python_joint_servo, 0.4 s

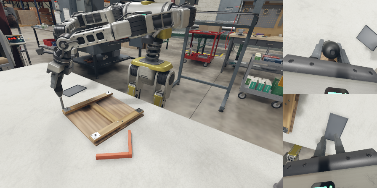R joints 65 65 -77 107 77 -83 6, 409 -311 172, 0 0 -100, 58 -82 0, 24. L joints 82 -17 -106 31 104 -52 -14, 570 -155 177, 21 -37 -91, -86 -50 0, 36. Torso joints 482. Base. Camera 857 521 481, -73 -49 -48, -58 82 4
right.servo_j([1.133, 1.132, -1.349, 1.859, 1.343, -1.456, 0.105])
right.gripper.move(0.024)
left.servo_j([1.429, -0.296, -1.850, 0.544, 1.810, -0.907, -0.248])
left.gripper.move(0.036)
torso.move(0.482)
base.move(0.000, 0.000, 0.000)

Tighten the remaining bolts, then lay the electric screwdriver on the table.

right.servo_j([1.134, 1.130, -1.349, 1.856, 1.345, -1.458, 0.104])
left.servo_j([1.412, -0.306, -1.850, 0.517, 1.812, -0.912, -0.266])
left.gripper.move(0.025)
